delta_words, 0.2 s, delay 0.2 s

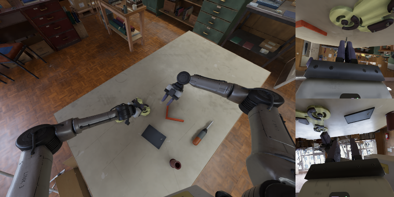R 117 566 279, -52 68 -51, 71 2 -70, 29. L -49 638 271, 48 73 49, -72 0 70, 6. Base. Head -16 62. Camera 734, 0 88 47, 100 0 0

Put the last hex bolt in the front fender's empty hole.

R right 64 up 14 away 25 tipaway 0 L left 5 down 33 away 28 tipaway 0 close 6 B500500500
